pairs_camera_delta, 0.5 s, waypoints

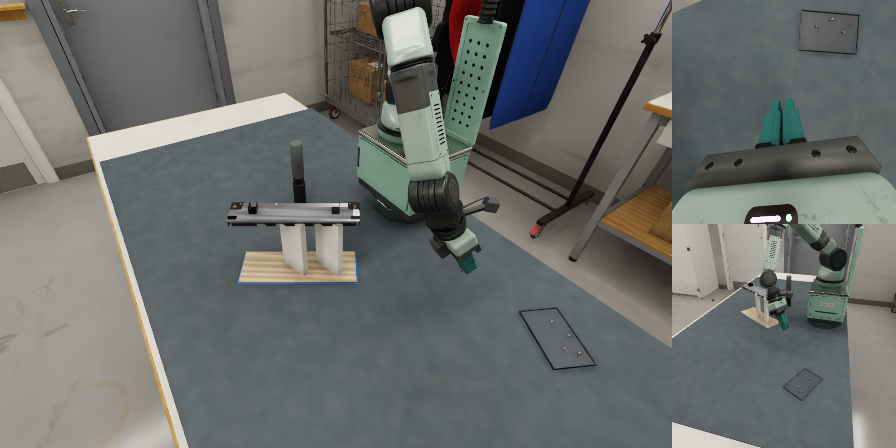R 284 88 791, 48 64 60, 31 51 -80, 6. Camera 1482, 0 -76 -65

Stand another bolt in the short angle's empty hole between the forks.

position x=-108 y=-101 z=+17 rotation rx=+1.9 ry=+32.5 rz=+0.9 grip=-6
